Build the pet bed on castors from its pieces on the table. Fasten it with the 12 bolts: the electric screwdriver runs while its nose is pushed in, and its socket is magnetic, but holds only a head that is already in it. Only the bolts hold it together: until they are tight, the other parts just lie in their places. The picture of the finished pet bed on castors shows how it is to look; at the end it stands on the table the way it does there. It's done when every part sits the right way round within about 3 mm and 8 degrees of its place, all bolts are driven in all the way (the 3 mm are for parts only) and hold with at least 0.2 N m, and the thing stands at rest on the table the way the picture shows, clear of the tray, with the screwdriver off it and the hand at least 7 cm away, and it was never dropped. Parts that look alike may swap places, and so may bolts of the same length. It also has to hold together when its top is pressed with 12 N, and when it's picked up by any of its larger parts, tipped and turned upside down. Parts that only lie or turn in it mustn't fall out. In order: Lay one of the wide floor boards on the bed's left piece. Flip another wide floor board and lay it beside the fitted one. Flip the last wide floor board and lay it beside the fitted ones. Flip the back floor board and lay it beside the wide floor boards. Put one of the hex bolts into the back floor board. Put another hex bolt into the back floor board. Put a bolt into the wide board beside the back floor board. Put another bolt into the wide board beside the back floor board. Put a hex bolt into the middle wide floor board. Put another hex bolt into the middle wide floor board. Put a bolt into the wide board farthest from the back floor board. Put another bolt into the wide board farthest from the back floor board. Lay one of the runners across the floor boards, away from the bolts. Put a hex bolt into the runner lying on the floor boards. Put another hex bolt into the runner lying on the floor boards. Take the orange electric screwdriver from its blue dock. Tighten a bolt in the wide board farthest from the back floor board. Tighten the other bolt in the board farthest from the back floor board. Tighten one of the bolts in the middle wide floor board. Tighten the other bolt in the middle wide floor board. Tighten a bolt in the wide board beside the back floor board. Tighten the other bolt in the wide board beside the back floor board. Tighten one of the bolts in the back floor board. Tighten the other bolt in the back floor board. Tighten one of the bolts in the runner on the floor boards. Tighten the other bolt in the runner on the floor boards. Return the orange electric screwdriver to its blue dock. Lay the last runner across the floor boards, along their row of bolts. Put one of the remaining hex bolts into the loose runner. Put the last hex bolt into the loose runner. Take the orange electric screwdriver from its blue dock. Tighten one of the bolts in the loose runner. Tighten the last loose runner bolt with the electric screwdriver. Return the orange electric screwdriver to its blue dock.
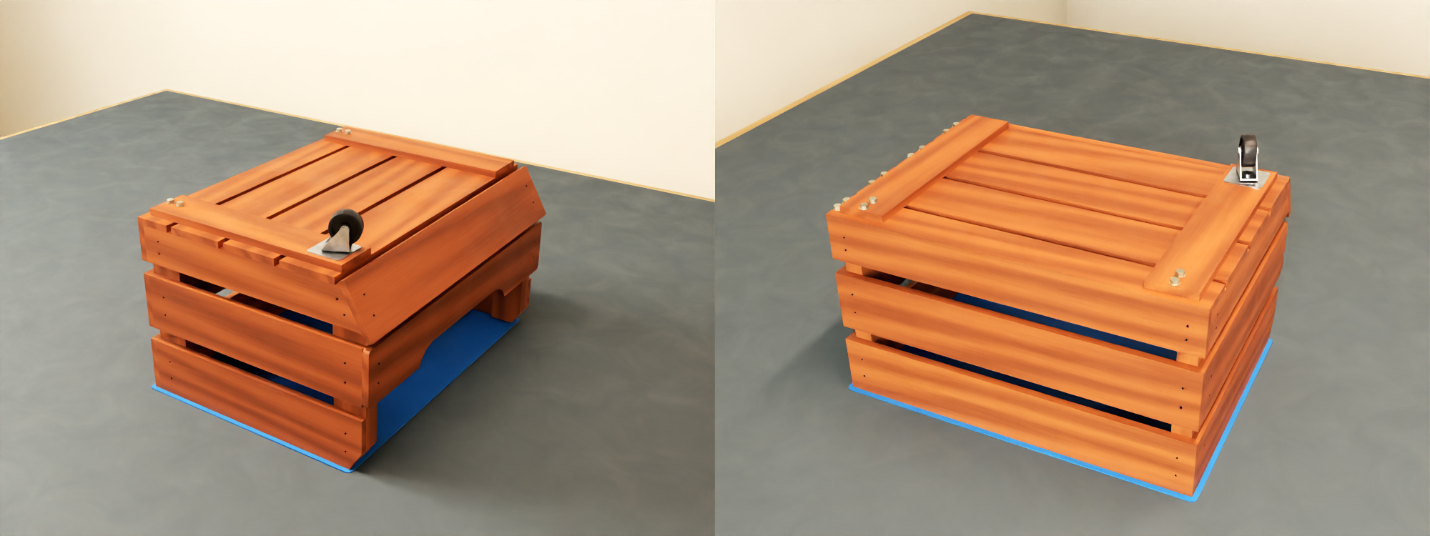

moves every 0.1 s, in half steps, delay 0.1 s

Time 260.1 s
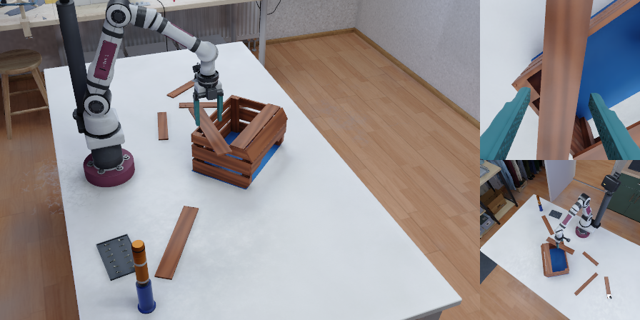C538 R480743612499600499592501539066

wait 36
R500504500
R501516498503502500500
R500526497
R500526497501500498500
R498520499
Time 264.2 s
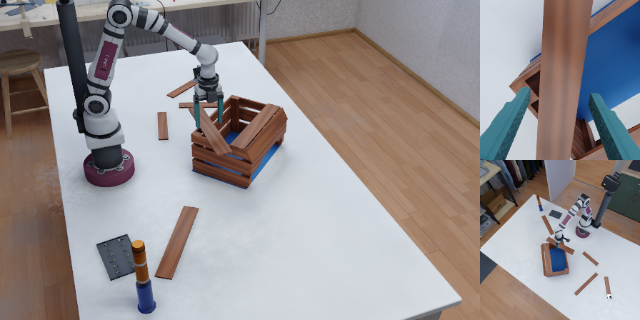C538 R480746612500600500593500538066

R500512500
R502508501
hold
R500504500
R500502500500500500460
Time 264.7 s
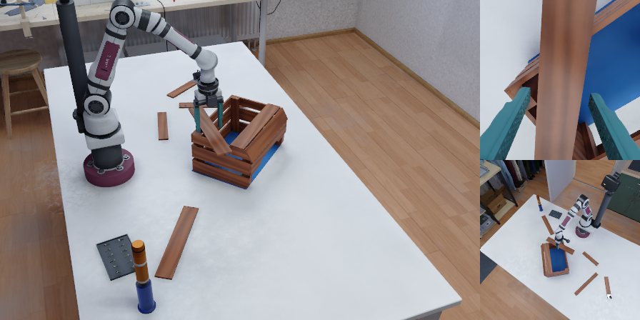C538 R480749612500600500592500538066

R500500500500502500460
R500498500500500500460
R500500500500500500460
R500500500500500500490
R500496500500500500490
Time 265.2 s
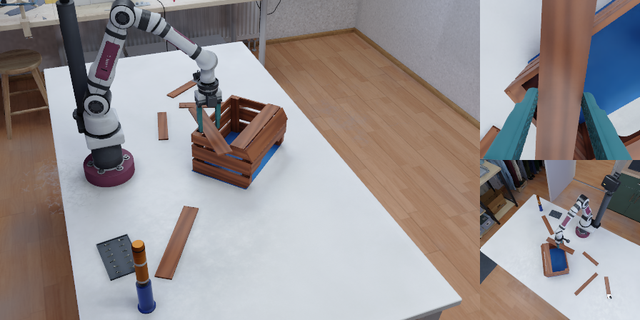C538 R480749612500600500592500538049

R502488501500500500490
R500484500
R500482500
R498488499
hold
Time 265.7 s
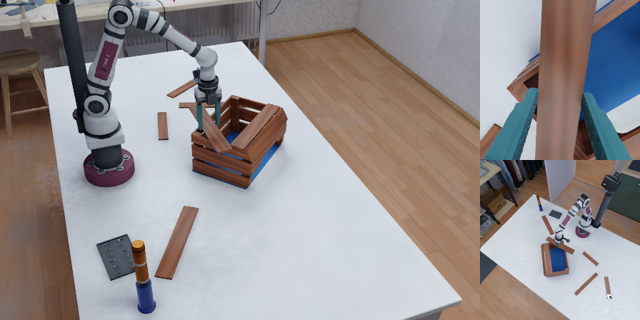C538 R480747612500600500593500538049

hold
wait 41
R502496501500504500500
R503494500500510500500
R509490502500518497500
R518486507500526497500
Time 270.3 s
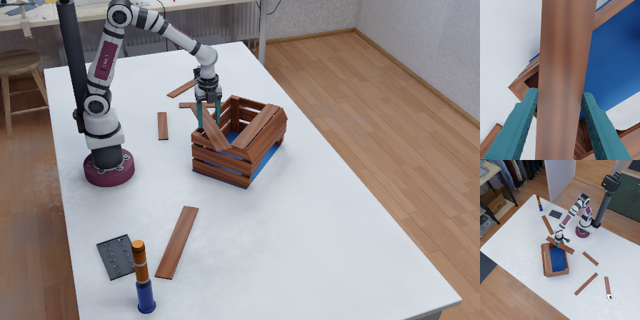C538 R480745612500600500594500535049

R529484515500532497500
R541486520500534497500
R550488524501536496500
R557490528501536496500
R560492527499536494500
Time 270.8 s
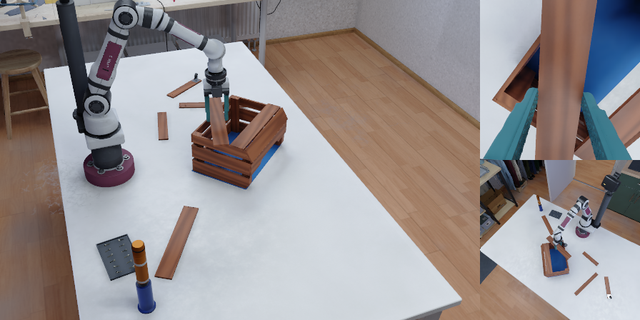C538 R488742616502600499600498508049

R562494529499536494500
R558498526499536494500
R554504522501536496500
R545508518502536494500
R536512513501534493500
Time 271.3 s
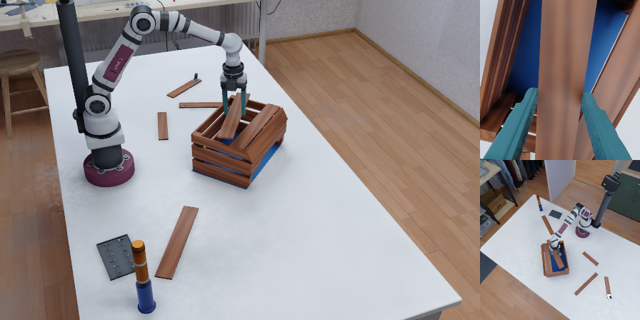C538 R503741623504600497597496475049

R522518507499528494500
R510524503500522497500
R503524500501512498500
R500520500
R500512500
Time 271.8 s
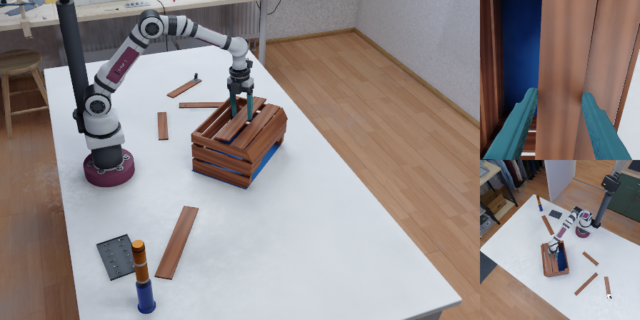C538 R508746624506600497589493454049

hold
hold
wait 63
R500502500
R500504500
R500504500
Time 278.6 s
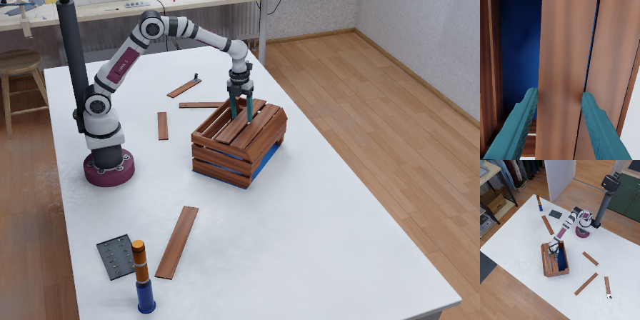C538 R508748624506600497589493454049

R500504500
hold
R498502499
R499502502
R499502502
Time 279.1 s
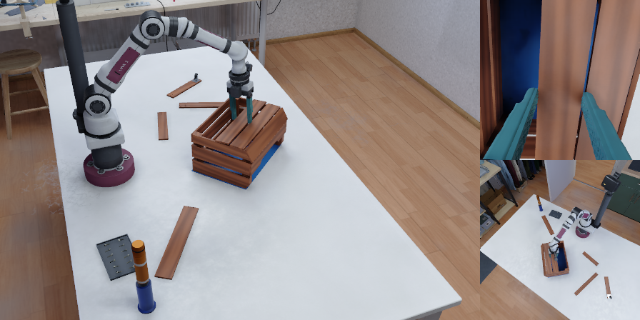C538 R508749624506600497589493454049

hold
R500500500500500500514
R500500500500500500506
hold
hold
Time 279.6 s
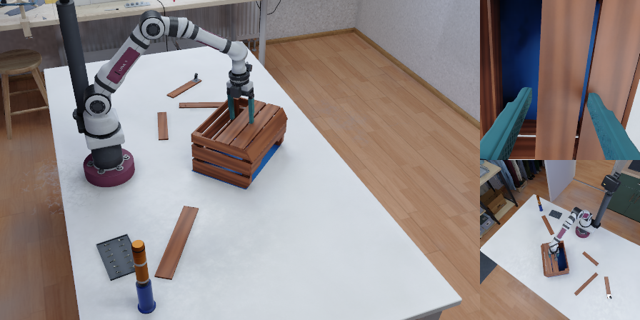C538 R508749625506600496589493454056

hold
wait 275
R501496498
R501482498
R499468492500498500504
R496464461500494503500
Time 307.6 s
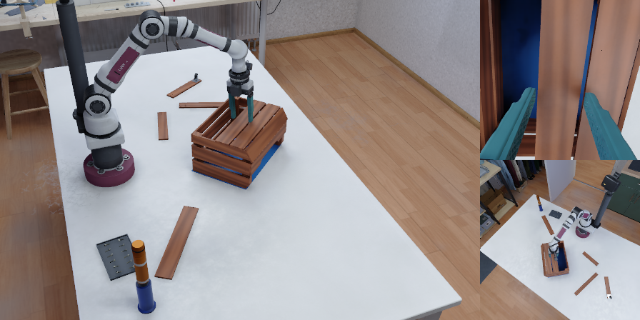C538 R508746624506600497589493455055

R492468430500490503508
R487478408500490503500
R483488399500492503503
R478498396500494503500
R476506396500494503500
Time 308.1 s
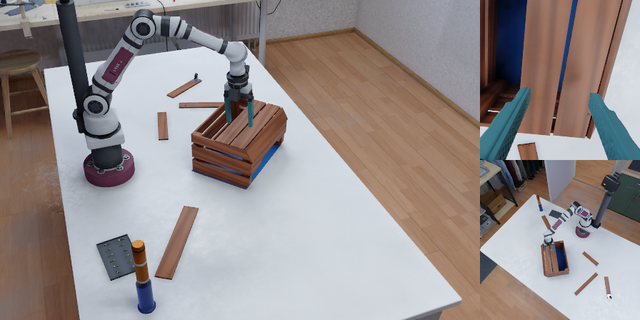C538 R505741604505600498592495461066

R471512395
R467516397499496502500
R463520399498494503500
R462522400498494503500
R460522399
